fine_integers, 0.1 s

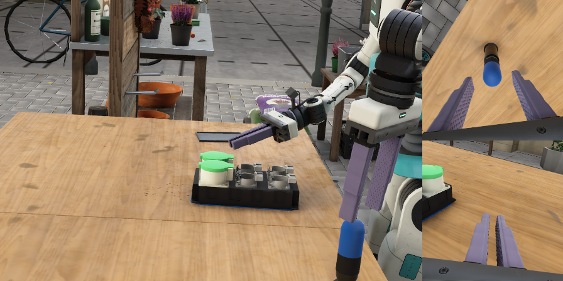R 472 -69 828, 82 48 -31, 50 -86 0, 11. L 216 799 999, 11 -7 -99, 57 82 1, 64. Base. Camera 337 1789 1363, 10 -96 -27, -99 -12 6
47218,-6873,82812,-22395,-6040,-16258,1124,21595,79859,99909,9075,28750,-471,6380,0,0,0

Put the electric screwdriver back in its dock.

47232,-6856,82820,-22394,-6036,-16259,1124,21472,79888,100073,9082,28767,-487,6380,-3,-11,-2
